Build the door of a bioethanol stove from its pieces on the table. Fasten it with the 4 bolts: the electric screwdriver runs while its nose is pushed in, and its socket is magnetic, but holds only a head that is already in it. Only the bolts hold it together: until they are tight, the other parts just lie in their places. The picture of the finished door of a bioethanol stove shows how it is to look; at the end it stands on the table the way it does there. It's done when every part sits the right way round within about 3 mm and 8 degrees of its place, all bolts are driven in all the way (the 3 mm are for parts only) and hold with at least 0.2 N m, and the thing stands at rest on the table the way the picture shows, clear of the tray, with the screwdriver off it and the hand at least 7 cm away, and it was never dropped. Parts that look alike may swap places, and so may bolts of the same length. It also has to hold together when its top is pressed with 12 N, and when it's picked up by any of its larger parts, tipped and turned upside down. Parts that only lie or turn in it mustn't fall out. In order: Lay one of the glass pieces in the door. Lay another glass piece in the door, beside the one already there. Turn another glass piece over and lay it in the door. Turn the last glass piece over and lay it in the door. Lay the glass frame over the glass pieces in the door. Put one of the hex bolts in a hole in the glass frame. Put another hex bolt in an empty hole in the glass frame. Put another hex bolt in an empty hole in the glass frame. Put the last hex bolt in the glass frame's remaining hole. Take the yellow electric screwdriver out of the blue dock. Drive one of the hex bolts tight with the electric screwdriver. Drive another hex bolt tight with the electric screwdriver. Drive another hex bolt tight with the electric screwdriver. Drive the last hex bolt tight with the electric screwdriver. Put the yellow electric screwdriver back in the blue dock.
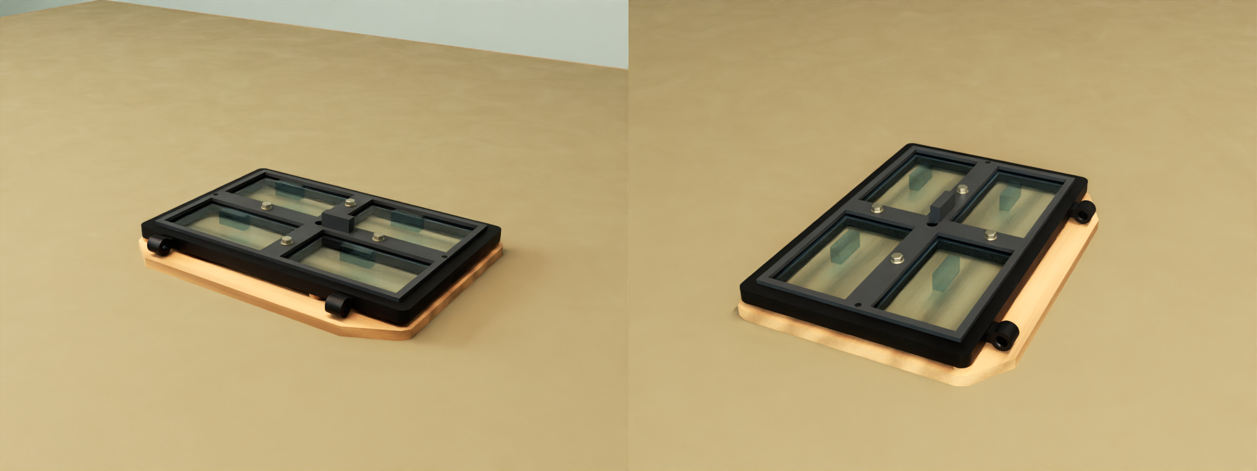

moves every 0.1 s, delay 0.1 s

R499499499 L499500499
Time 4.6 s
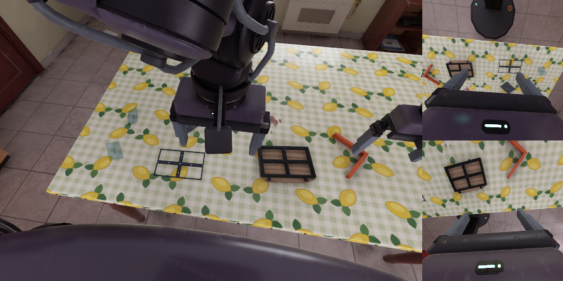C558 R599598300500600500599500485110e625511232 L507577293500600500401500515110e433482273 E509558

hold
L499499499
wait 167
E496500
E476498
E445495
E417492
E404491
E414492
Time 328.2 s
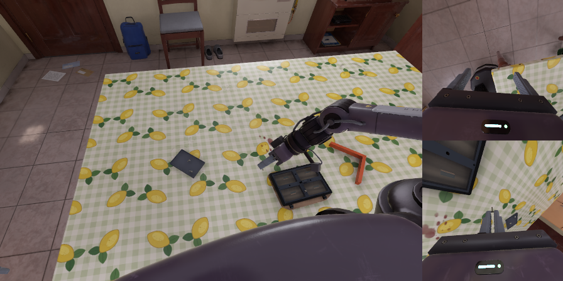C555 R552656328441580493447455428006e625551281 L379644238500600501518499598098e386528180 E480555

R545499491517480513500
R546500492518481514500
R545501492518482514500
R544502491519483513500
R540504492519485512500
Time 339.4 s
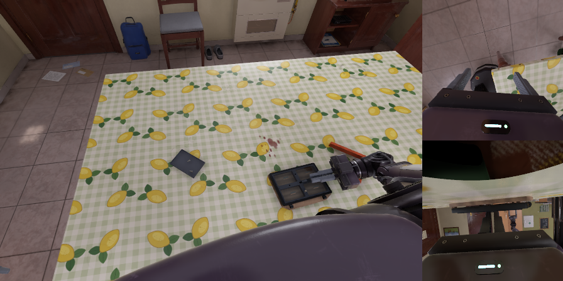C555 R593666322406534492509500400006e620576280 L379644238500600501518499598098e386528180 E480555

hold
hold
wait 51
R501501498
R501500498500500499507
hold
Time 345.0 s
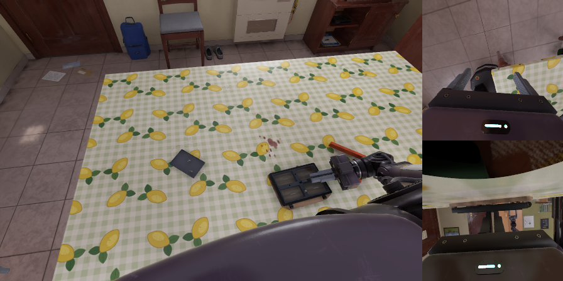C555 R592666322406534492508500400006e620576280 L379644238500600501518499598098e386528180 E480555

hold
hold
hold
hold
hold
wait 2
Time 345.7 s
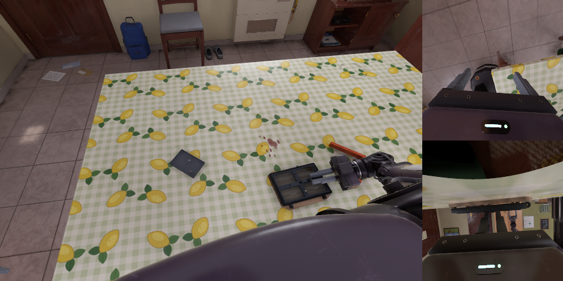C555 R592666321406534492509500400013e620575280 L379644238500600501518499598098e386528180 E480555

R500497500
R500494500
R500491499
R499488499
R500483500
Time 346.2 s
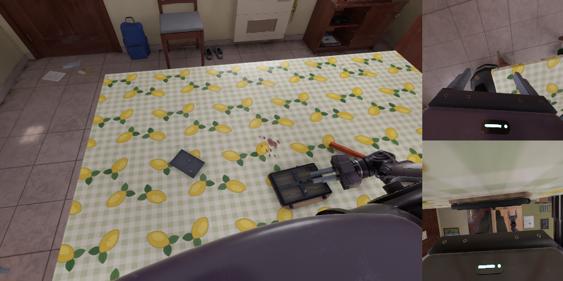C555 R593664321407535492509500400013e622572280 L379644238500600501518499598098e386528180 E480555

R500480500
R500478499
R499480498
R500484498
R500489499
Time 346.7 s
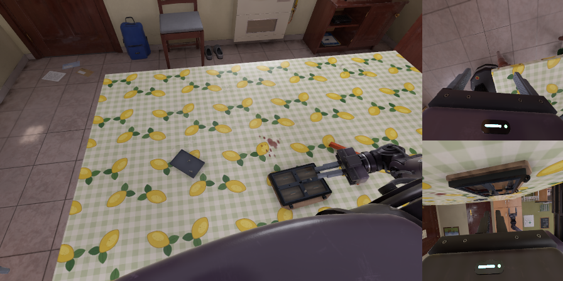C555 R592653322407535492508500400013e625562279 L379644238500600501518499598098e386528180 E480555

R500494499
R500498499
hold
hold
hold
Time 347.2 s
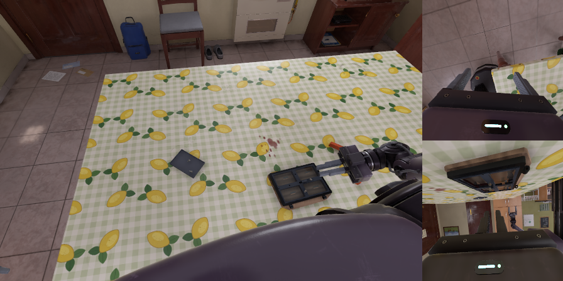C555 R592651322406535492509500400013e625561278 L379644238500600501518499598098e386528180 E480555

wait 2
B499496496
B497488487
B493477475
B490466464
B487457455
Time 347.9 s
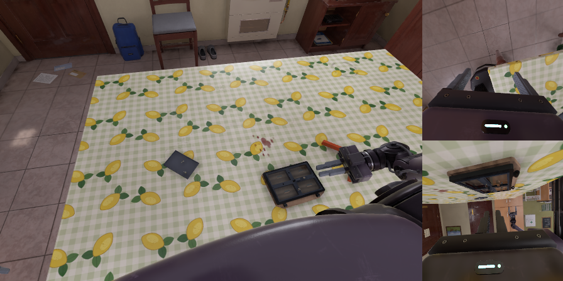C555 R594651322407535492509500400013e630561277 L380644238501600501518499598098e390528182 E480555

B485451448
B483446442
B481443439
B481442438
B482445440
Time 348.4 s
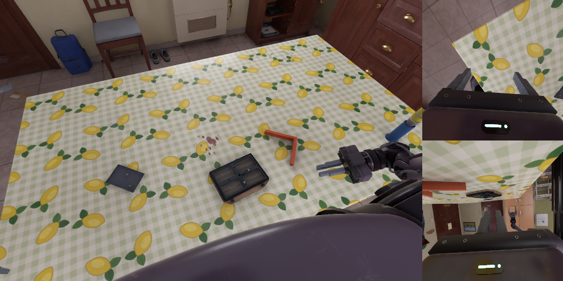C555 R593651321407535492509500400013e630561275 L379644238500600501518499598098e389528182 E480555

B483448443
L498501499500500500500 B485454450
B488461458
B491470467
B494480478
